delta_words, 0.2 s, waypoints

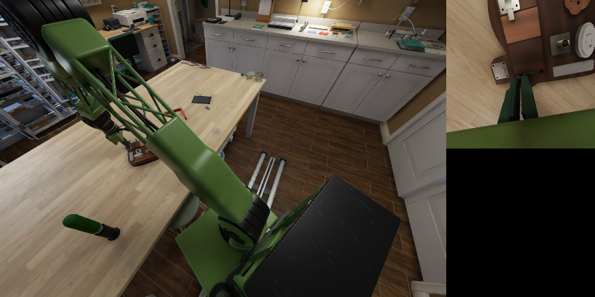R -568 698 583, 14 99 8, 48 1 -88, 6. Base. Camera 710, 0 78 63, 100 0 0

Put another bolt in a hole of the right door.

R down 2 close 6
